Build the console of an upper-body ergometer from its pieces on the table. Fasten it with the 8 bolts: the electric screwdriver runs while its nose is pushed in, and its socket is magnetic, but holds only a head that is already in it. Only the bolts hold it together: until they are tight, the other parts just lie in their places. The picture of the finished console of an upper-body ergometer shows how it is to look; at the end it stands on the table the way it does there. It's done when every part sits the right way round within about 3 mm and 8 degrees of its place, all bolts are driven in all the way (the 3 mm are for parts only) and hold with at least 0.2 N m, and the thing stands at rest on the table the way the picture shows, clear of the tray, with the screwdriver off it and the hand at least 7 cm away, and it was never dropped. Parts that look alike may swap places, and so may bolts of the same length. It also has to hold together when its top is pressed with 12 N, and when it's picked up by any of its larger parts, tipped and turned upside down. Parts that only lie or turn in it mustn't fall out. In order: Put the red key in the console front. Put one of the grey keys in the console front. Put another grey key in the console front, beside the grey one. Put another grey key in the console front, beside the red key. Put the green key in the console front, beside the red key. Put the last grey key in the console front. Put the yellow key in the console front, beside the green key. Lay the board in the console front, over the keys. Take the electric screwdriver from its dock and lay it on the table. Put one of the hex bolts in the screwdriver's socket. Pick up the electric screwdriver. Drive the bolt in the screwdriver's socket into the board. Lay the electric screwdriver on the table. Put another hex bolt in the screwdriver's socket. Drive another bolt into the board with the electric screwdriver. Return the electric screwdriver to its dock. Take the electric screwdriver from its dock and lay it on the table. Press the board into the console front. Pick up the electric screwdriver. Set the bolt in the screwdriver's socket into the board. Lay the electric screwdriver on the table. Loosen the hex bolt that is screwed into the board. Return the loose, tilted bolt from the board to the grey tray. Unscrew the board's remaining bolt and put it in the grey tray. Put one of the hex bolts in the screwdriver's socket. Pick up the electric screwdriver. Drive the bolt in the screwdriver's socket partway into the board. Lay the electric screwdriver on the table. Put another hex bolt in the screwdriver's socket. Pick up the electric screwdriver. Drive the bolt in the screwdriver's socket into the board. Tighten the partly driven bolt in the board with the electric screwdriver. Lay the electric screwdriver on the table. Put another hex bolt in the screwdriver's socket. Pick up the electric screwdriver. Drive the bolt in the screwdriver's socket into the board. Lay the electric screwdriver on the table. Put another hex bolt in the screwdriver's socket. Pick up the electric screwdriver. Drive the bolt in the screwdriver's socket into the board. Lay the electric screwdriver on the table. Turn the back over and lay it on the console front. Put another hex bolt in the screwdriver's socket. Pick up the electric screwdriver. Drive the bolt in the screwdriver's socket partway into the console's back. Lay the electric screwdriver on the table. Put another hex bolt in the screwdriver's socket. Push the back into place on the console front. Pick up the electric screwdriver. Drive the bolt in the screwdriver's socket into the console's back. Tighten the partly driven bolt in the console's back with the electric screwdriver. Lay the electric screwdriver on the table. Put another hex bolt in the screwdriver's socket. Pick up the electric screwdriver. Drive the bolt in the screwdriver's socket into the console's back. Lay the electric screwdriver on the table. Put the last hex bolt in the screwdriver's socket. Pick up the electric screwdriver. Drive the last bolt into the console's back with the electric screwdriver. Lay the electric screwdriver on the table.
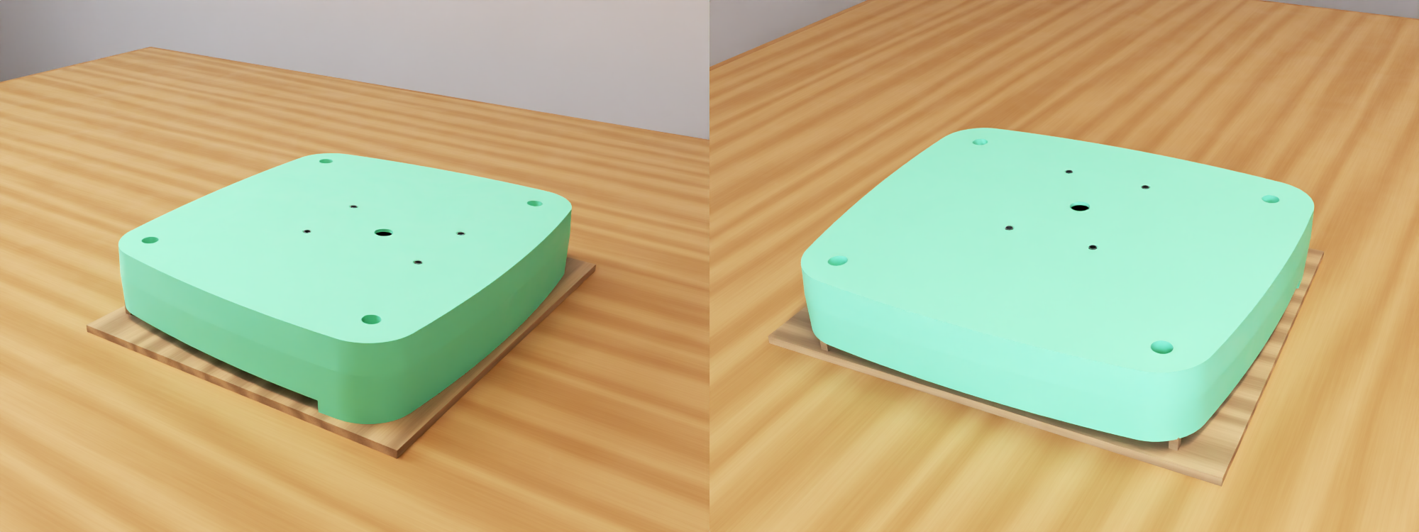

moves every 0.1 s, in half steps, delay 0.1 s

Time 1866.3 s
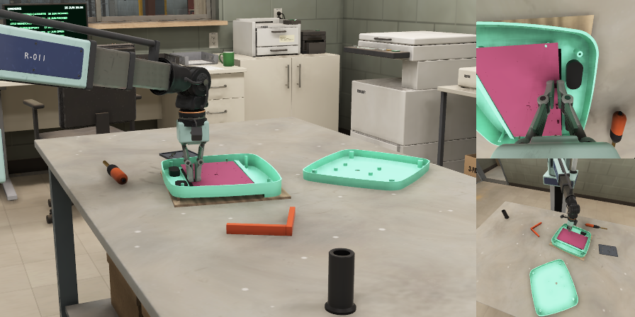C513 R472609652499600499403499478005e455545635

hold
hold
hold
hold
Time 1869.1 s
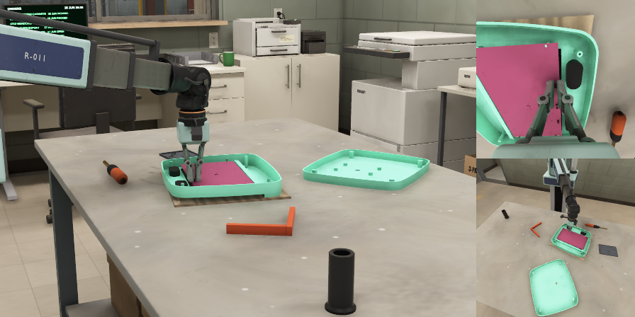C513 R472609652499600499403498478005e455545635

hold
R498496501
R497496499
R496496500
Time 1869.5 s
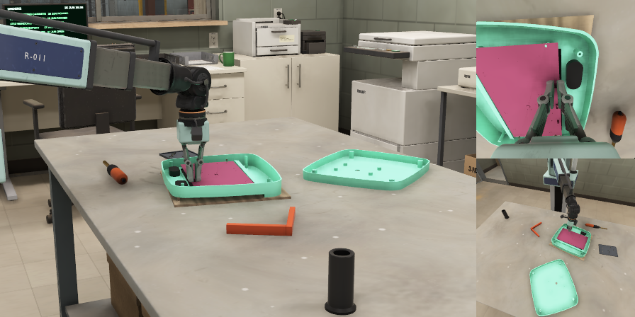C513 R472609652499600499403499478005e455545635

hold
hold
R497496497
hold
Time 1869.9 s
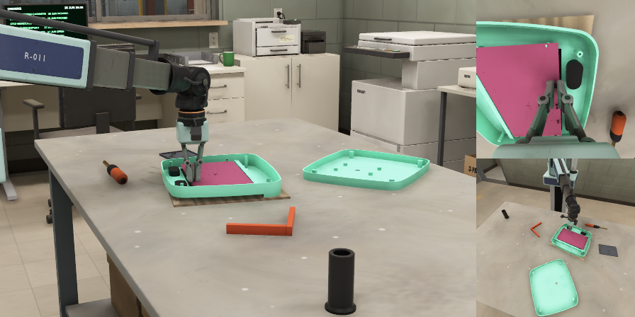C513 R472609652499600499403499478005e455545635

hold
hold
hold
hold
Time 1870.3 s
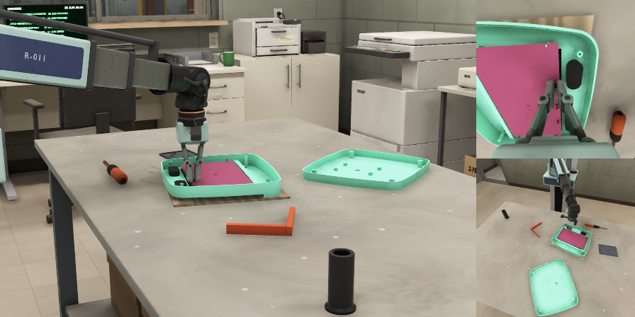C513 R472609652499600499403499478005e455545635

hold
hold
hold
hold
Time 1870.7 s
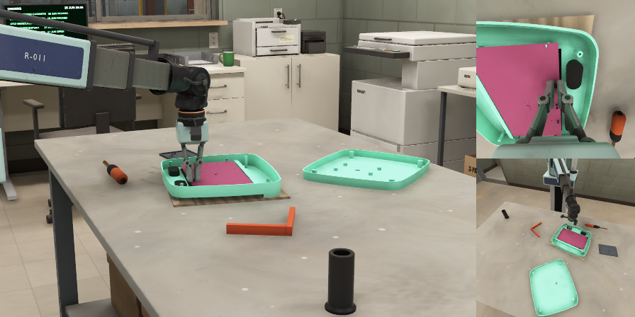C513 R472609652499600499403499478005e455545635

hold
hold
hold
hold
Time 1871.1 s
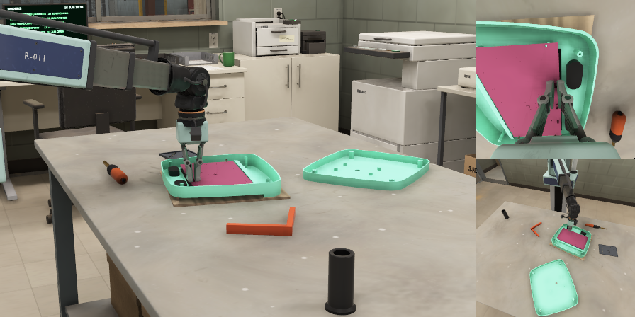C513 R472609652499600499403499478005e455545635

hold
R499496498
R499498498
R501498497
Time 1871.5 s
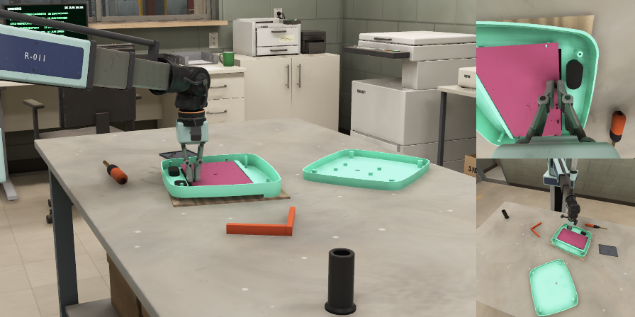C513 R472609652499600499403499478005e455545635

R501500497
R504500499
hold
hold
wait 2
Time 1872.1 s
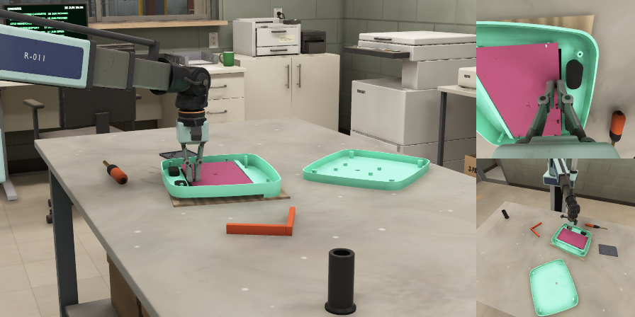C513 R472609652498600499403498478005e455545635

hold
hold
hold
hold
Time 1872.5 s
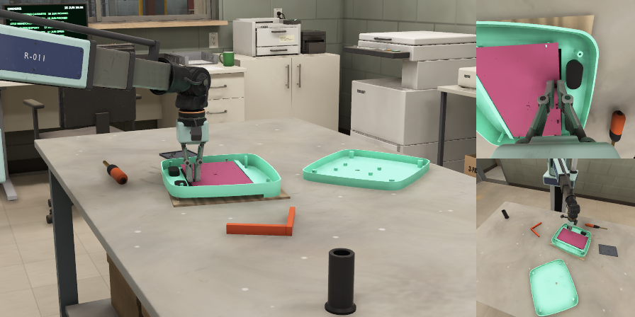C513 R472609652498600499403498478005e455545635

hold
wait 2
R504502499
hold
R506502500
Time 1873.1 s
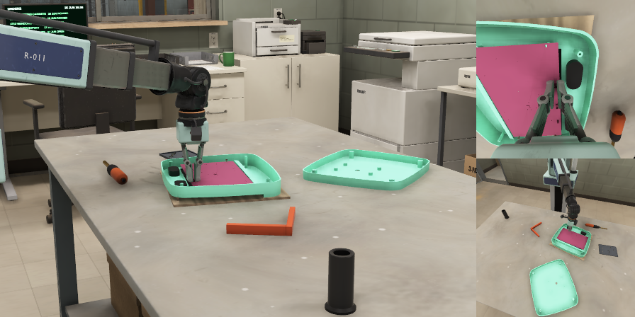C513 R472609652498600499403498478005e455545635

hold
hold
hold
hold
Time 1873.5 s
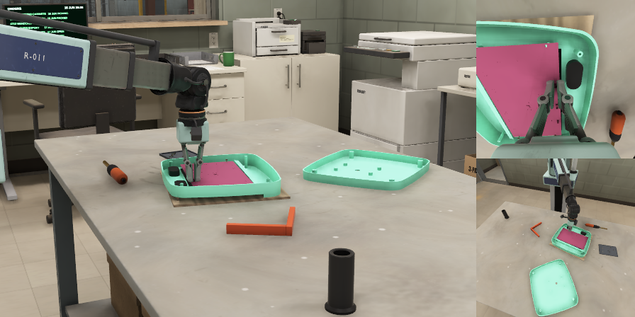C513 R472609652498600499403498478005e455545635

hold
hold
hold
hold
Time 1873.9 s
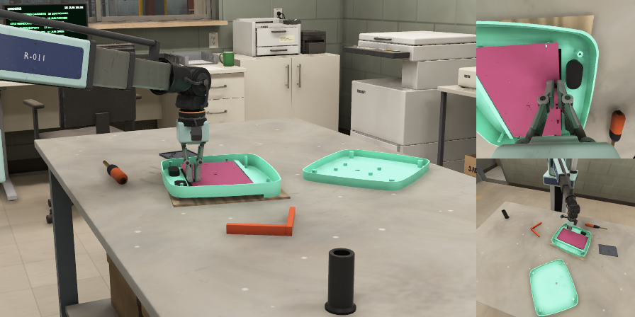C513 R472609652498600499403498478005e455545635

hold
hold
hold
hold
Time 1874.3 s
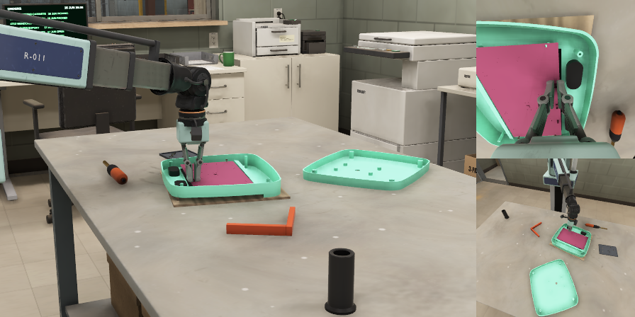C513 R472609652498600499403498478005e455545635

hold
hold
hold
hold
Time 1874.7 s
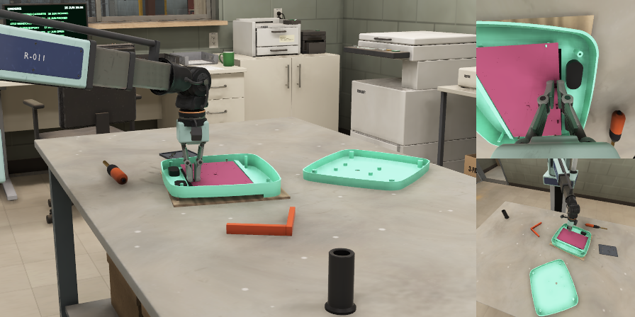C513 R472609652498600499403498478005e455545635

hold
hold
hold
R504502499
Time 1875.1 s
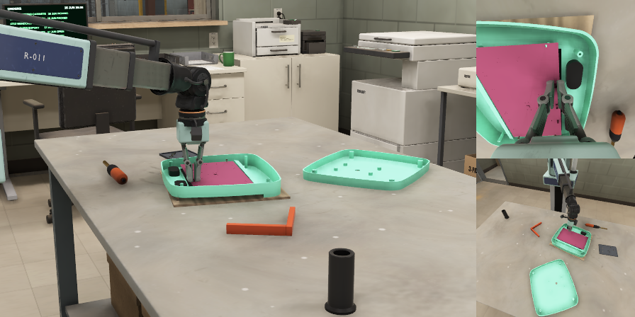C513 R472609652498600499403498478005e455545635

hold
hold
R502502499
hold
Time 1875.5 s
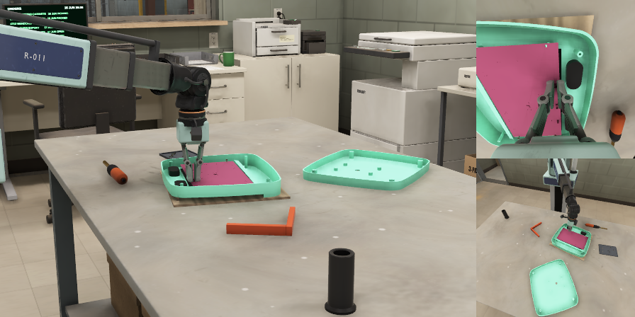C513 R472609652498600499403498478005e455545635

hold
hold
hold
hold
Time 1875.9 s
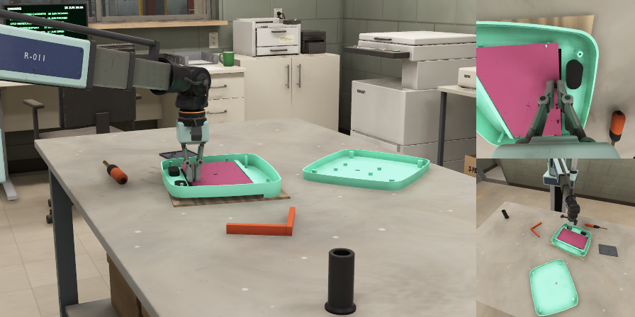C513 R472609652498600499403498478005e455545635

hold
hold
hold
hold
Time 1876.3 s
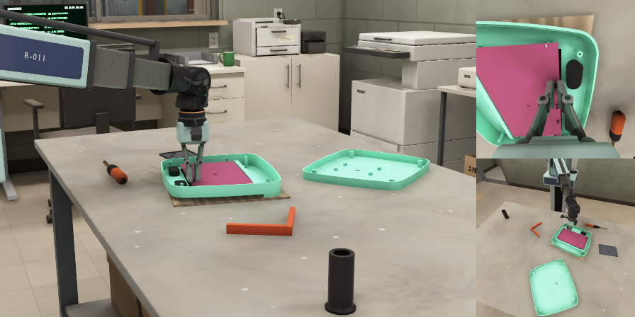C513 R472609652498600499403498478005e455545635

hold
hold
hold
hold
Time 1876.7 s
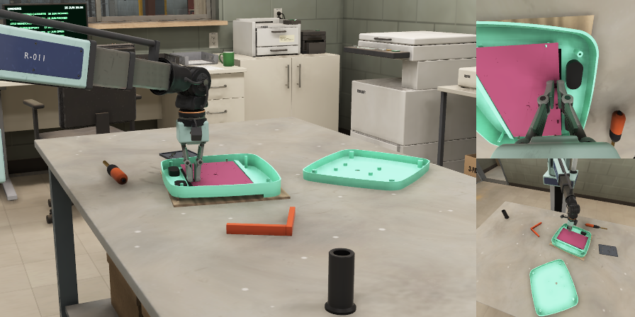C513 R472609652498600499403498478005e455545635

hold
hold
hold
hold
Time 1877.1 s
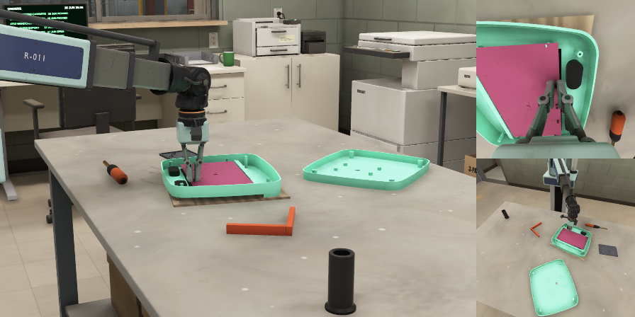C513 R472609652498600499403498478005e455545635

hold
hold
hold
hold
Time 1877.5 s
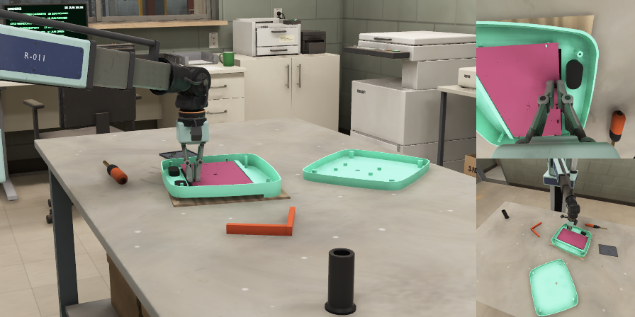C513 R472609652498600499403498478005e455545635

hold
hold
hold
hold
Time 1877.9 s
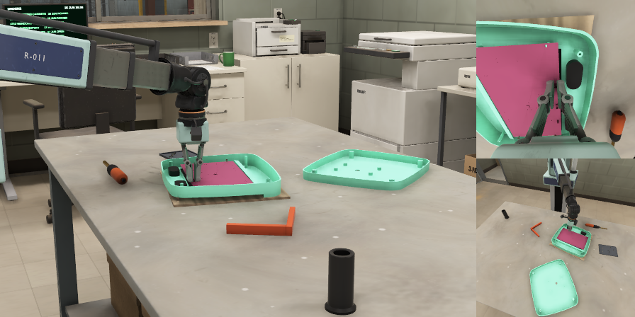C513 R472609652498600499403498478005e455545635

hold
hold
hold
hold
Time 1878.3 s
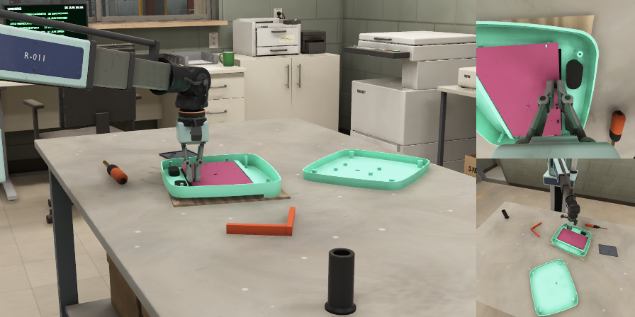C513 R472609652498600499403498478005e455545635

hold
hold
hold
hold
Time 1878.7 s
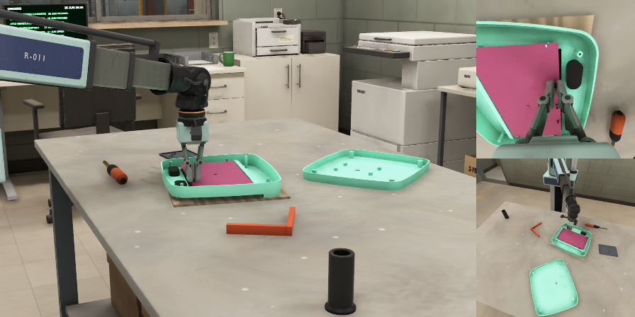C513 R472609652498600499403498478005e455545635

hold
hold
hold
hold
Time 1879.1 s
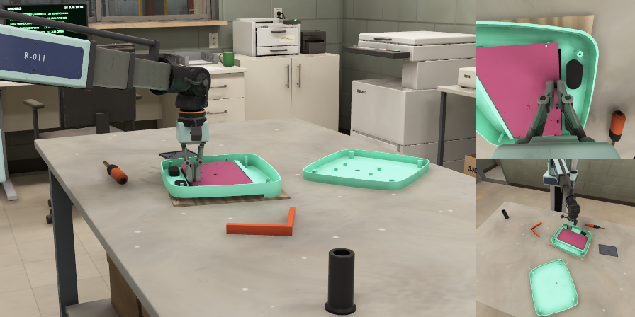C513 R472609652498600499403498478005e455545635

hold
hold
hold
hold
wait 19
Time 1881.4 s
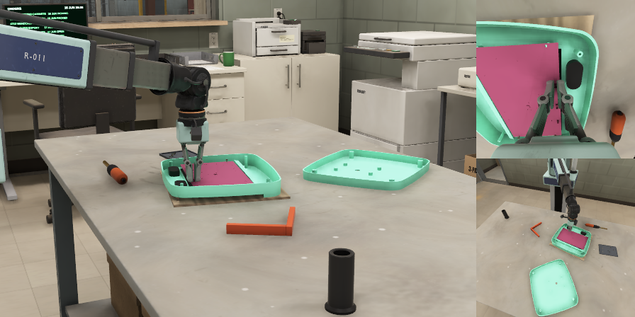C513 R472609652498600499403498478005e455545635

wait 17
R502502499500500500514
R502502499500500500506
hold
hold
hold
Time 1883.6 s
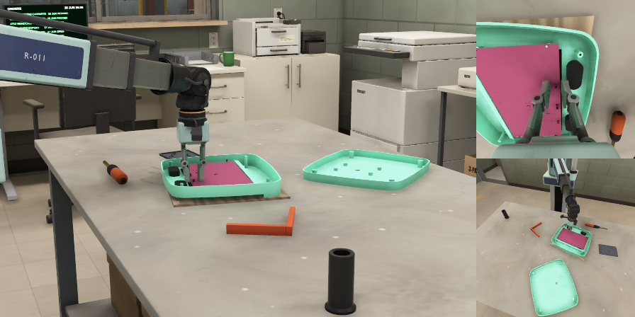C513 R472609652498600499403498478019e455545635

R500500500
R500494500
R500480500
R501466504
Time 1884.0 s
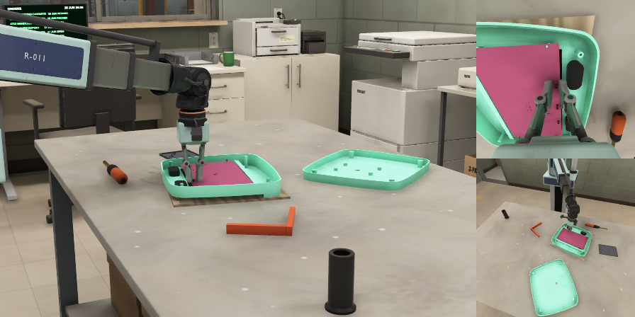C513 R472609652498600499403498478012e455545635

R507460517
R515466537
R528480573
R539492601
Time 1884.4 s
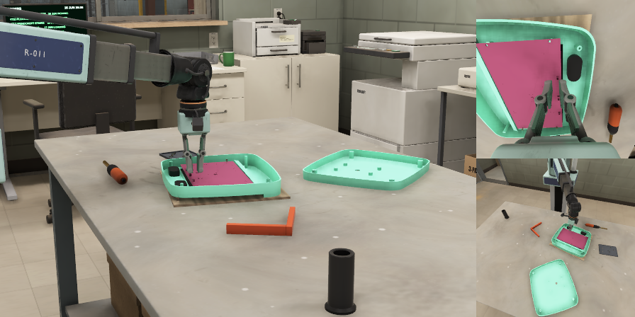C513 R473603655499600499403498478012e456540637

R547500619
R547502626500500500504
R547502626
R546502624
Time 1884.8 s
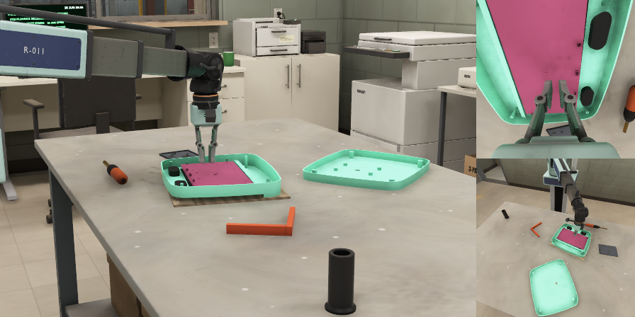C513 R480602673498600499403498478012e464539656

R545502620
R539502611
R530502589
R521502560
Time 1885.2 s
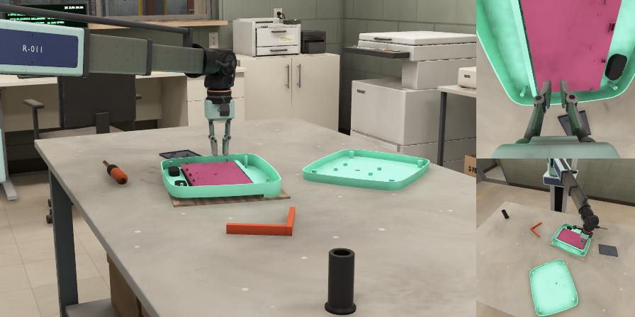C513 R487602694498600498403498478016e472540676

R512500530
R504500511500500500503
R501500502500500500503
R500500500500500500495
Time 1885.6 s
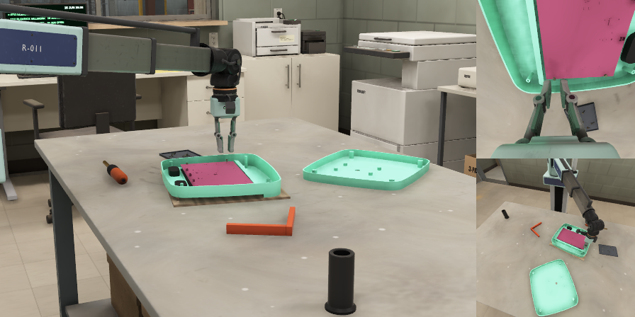C513 R490602702498600498403498478019e475540684

hold
hold
hold
hold
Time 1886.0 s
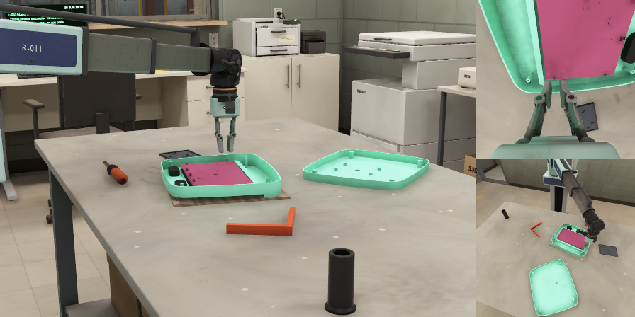C513 R490602702498600498403498478014e475540684

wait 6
R502508499
R504518499
R504526499
R504526499
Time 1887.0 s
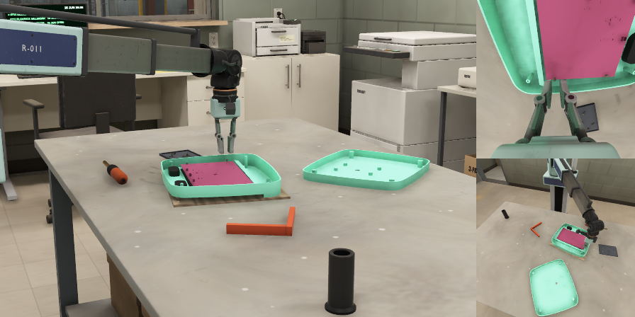C513 R490603702498600498403498478014e475541684

R502518499
hold
hold
hold
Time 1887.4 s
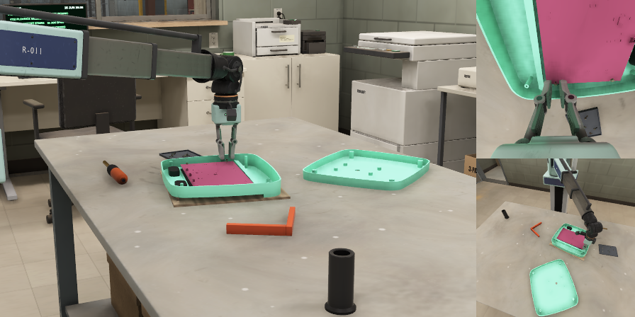C513 R491607702498600498403498478014e476544684

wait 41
R500502500
R500506500
R500510500501502497500
R500512500
R500510500
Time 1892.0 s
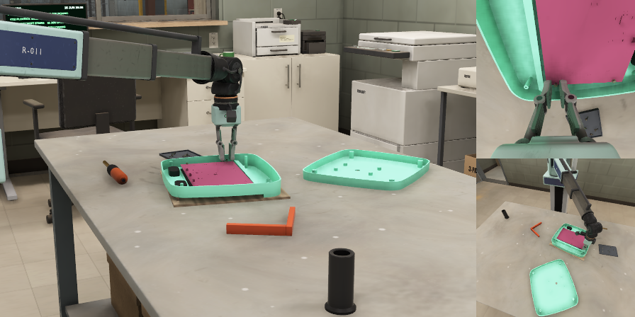C513 R491608702499600499402499478014e475545684

R502506499500500500500
hold
hold
hold
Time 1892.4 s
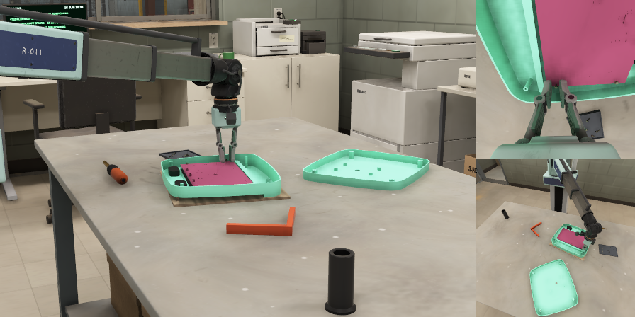C513 R491609702499600499402499478014e475546684

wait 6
R500500500500500500486
hold
hold
hold
hold
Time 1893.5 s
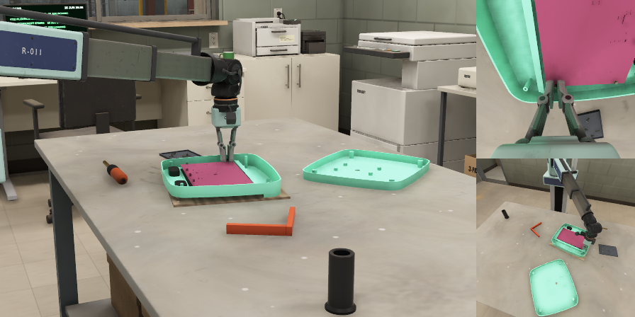C513 R491609702499600499402499478006e475546683

hold
hold
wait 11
R501498502
hold
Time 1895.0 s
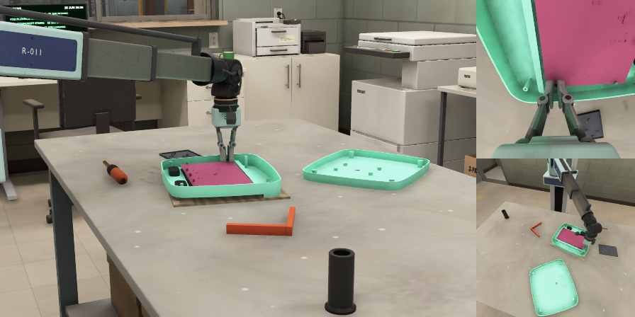C513 R491609702499600499402499478006e475546683

hold
R501498502
hold
hold
hold
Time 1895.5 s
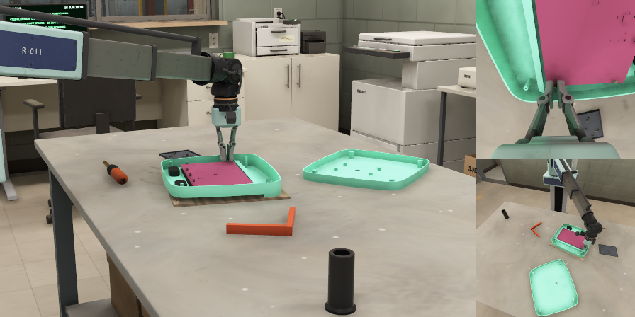C513 R491609702499600499402499478006e475546684

hold
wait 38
R501500497
hold
hold
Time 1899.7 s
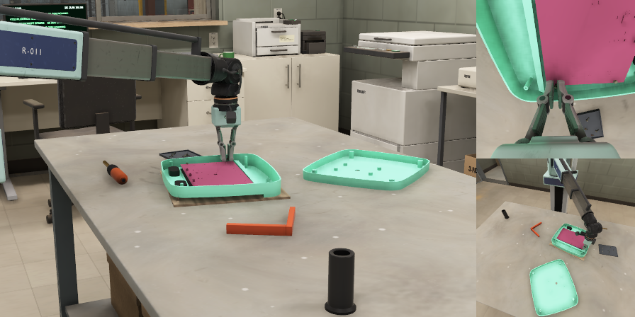C513 R491609702499600499402499478006e475546684

hold
hold
hold
hold
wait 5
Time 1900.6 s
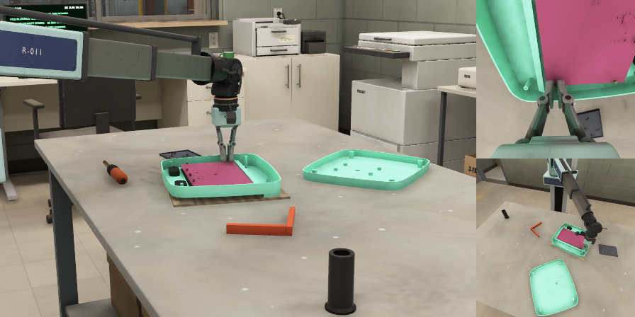C513 R491609702499600499402499478006e475546683

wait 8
R500500496
hold
R500500494
hold
hold
hold
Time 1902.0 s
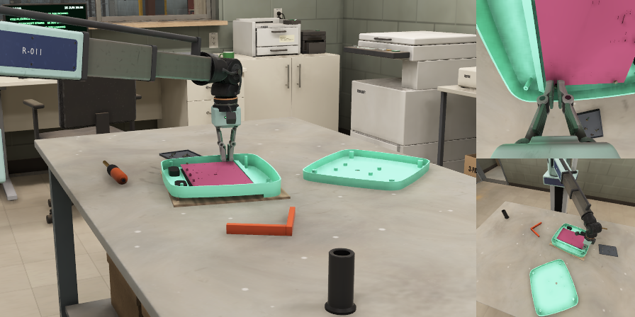C513 R491609702499600500402499478006e475546683

hold
hold
hold
hold
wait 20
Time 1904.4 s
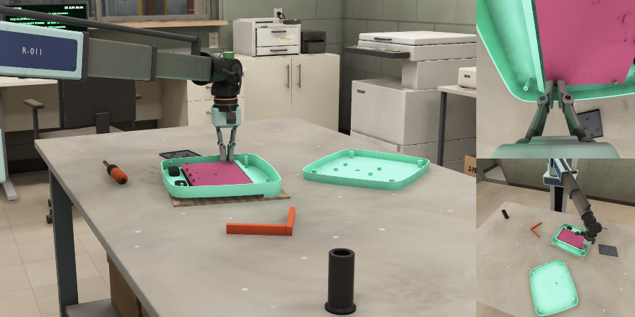C513 R491609702499600500402499478006e475546683

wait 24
R500500496
R499500498
R500500500
hold
hold
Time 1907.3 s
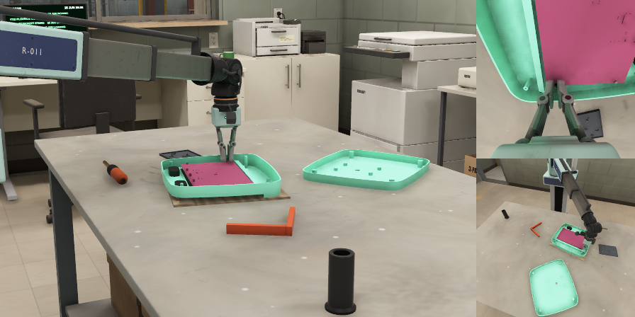C513 R491609702499600499402499478006e475546683

R500498500
R500496500
R500494500
R500494500
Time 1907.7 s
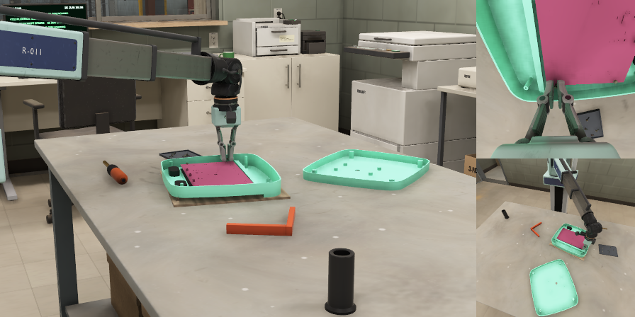C513 R491608702499600499402499478006e475546683

hold
R498496501
R499496503
R499496503
